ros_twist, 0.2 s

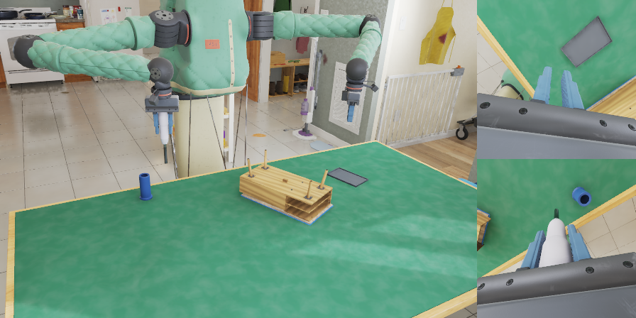R 544 -400 270, 0 1 -100, -37 -93 0, 35. L 615 390 233, 0 0 -100, 78 -63 0, 17. Base. Camera 1829 -773 766, -81 42 -42, 45 89 2

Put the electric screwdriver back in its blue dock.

right_twist: {linear: {x: -0.072, y: -0.179, z: -0.025}, angular: {x: 0.00, y: 0.01, z: -0.80}}
right_gripper: {position: 0.000}
left_twist: {linear: {x: -0.001, y: -0.002, z: 0.001}, angular: {x: 0.00, y: 0.00, z: 0.00}}
left_gripper: {position: 0.017}
cmd_vel: {linear: {x: 0.000, y: 0.000}, angular: {z: 0.00}}
